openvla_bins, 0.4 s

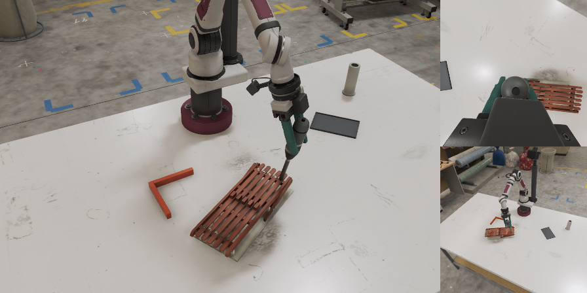R 185 -7 1002, 29 79 54, -58 59 -56, 36. Camera 827, 0 -78 -63

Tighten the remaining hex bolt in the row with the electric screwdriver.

134 141 120 152 121 137 83
